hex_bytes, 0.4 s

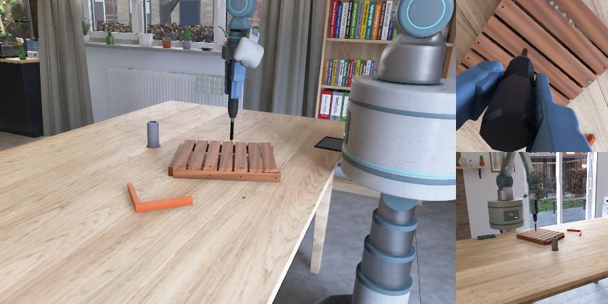R 28 193 1117, -4 100 -2, 36 -1 -93, 29. Base. Camera 405, 1 32 95, 100 -3 0

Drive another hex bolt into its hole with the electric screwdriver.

5594A0825800800800FFF800800800
